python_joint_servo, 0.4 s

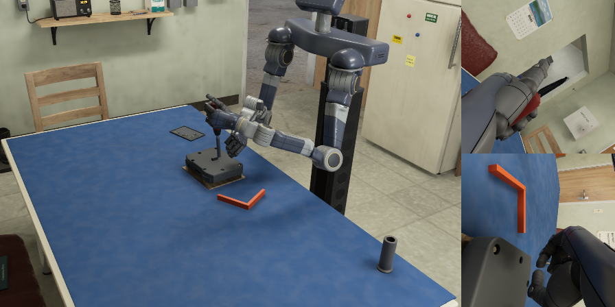R joints -9 19 -33 102 -3 -63 -38, 502 57 864, 66 -17 -74, 33 94 7, 0, tips 18 38 105, 19 57 106, 7 43 72, -10 40 64, -21 39 58. L joints 28 27 -36 91 105 -39 19, 558 26 1086, 0 -97 25, -99 -3 -13, 0, tips 68 -94 79, 22 -47 90, 5 -37 80, -11 -31 68, -28 -39 73. Torso joints 530. Base. Camera 1362 1496 1728, -46 -76 -45, -86 51 2
right.servo_j([-0.165, 0.336, -0.572, 1.783, -0.048, -1.095, -0.666])
right.gripper.move(0.000)
right.move_thumb(0.018, 0.038, 0.105)
right.move_index(0.019, 0.057, 0.106)
right.move_middle(0.007, 0.043, 0.072)
right.move_ring(-0.010, 0.040, 0.064)
right.move_little(-0.021, 0.039, 0.058)
left.servo_j([0.491, 0.470, -0.625, 1.588, 1.828, -0.674, 0.332])
left.gripper.move(0.000)
left.move_thumb(0.068, -0.094, 0.079)
left.move_index(0.022, -0.047, 0.090)
left.move_middle(0.005, -0.037, 0.080)
left.move_ring(-0.011, -0.031, 0.068)
left.move_little(-0.028, -0.039, 0.073)
torso.move(0.530)
base.move(0.000, 0.000, 0.000)

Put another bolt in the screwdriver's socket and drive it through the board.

right.servo_j([-0.120, 0.399, -0.472, 1.801, 0.068, -1.331, -0.559])
right.gripper.move(0.004)
right.move_thumb(0.017, 0.034, 0.106)
right.move_index(0.018, 0.060, 0.108)
right.move_middle(0.007, 0.043, 0.075)
right.move_ring(-0.010, 0.040, 0.066)
right.move_little(-0.021, 0.039, 0.059)
left.servo_j([0.375, 0.561, -0.606, 1.445, 1.977, -0.724, 0.208])
left.move_thumb(0.065, -0.095, 0.080)
left.move_index(0.022, -0.046, 0.086)
left.move_middle(0.005, -0.037, 0.074)
left.move_ring(-0.012, -0.034, 0.064)
left.move_little(-0.028, -0.039, 0.070)
